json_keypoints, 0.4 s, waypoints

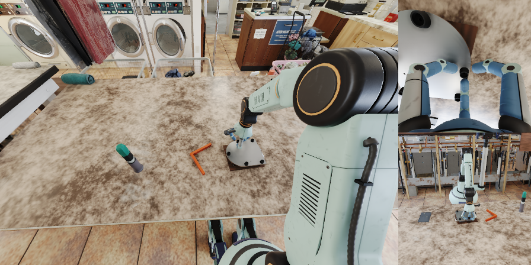R 455 -23 37, -1 0 -100, 97 -26 -1, 30, tips 0 -23 132, 20 12 133, -20 12 133. Base. Camera 57 207 639, 62 -3 -78, -4 -100 0
{"arm": {"points": [456.2, -23.1, 157.3, 430.7, -16.4, 37.6, 479.1, -29.5, 37.0], "thumb": [0.0, -22.8, 132.4], "index": [20.3, 11.6, 132.9], "middle": [-20.1, 11.6, 132.6]}, "base": [0.0, 0.0, 0.000]}

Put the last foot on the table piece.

{"arm": {"points": [456.3, -23.2, 164.3, 430.2, -16.3, 44.6, 479.6, -29.7, 44.0], "thumb": [0.0, -22.9, 132.2], "index": [20.3, 11.7, 133.0], "middle": [-21.1, 11.6, 134.4]}, "base": [0.0, -0.2, 0.000]}
